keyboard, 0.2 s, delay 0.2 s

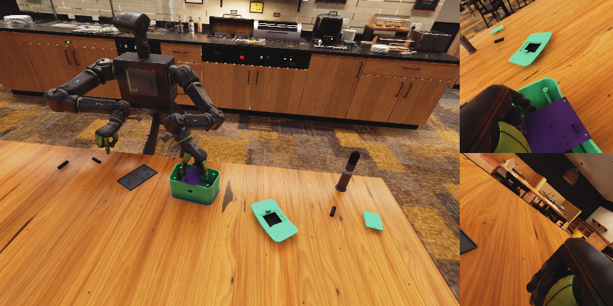R -531 674 893, -13 91 -40, -28 -42 -86, 0, tips 21 44 80, 17 48 124, 6 44 75, -10 40 67, -22 39 60. L -113 655 731, -7 97 -24, -96 0 28, 53, tips 15 0 125, 15 -93 126, 6 -43 74, -10 -40 66, -21 -39 60. Base. Camera 748, 3 59 80, 100 -5 0

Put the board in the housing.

L> d1 r21
